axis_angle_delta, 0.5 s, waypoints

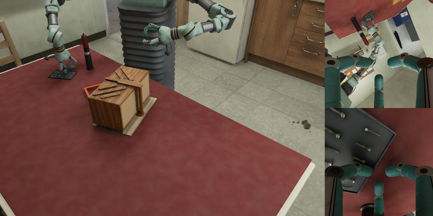R 445 -405 6, -18 -3 -98, -98 -13 18, 28, tips 0 -22 133, 19 11 132, -19 11 132. L 470 139 284, 10 -96 -24, 99 11 -2, 35, tips 0 26 132, 22 -13 132, -22 -13 132. Base. Camera 1686 611 835, -76 -24 -61, -29 96 -1

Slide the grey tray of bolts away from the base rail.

right position: -6.0 -0.8 -0.2; rotation: -0.06 0.99 -0.13 0.8; gripper: 2.4; thumb: 0.0 0.5 -0.2; index: 0.0 0.0 0.0; middle: 0.0 0.0 0.0
left position: 0.0 0.0 0.0; rotation: -0.91 -0.31 -0.26 0.1; gripper: 3.6; thumb: 0.0 0.0 0.0; index: 0.0 0.0 0.0; middle: 0.0 0.0 0.0
base: 0.0 0.0 0.0
